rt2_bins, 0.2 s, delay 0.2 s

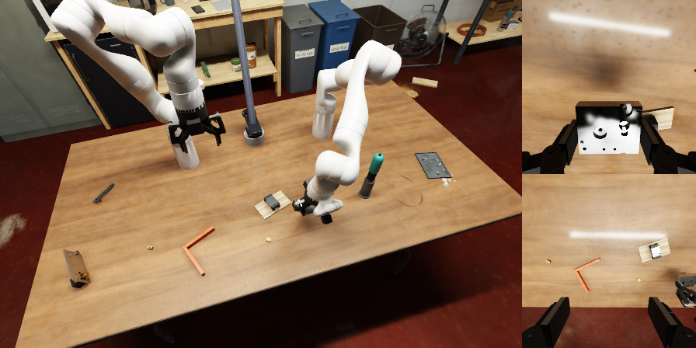R 399 -229 392, 0 0 -100, 0 100 0, 85. L 509 74 113, -31 -4 -95, 11 -99 1, 65. Camera 1001 -186 923, -64 13 -76, 26 96 -5

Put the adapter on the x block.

0 128 128 128 128 128 128 0 120 121 129 128 122 101 89
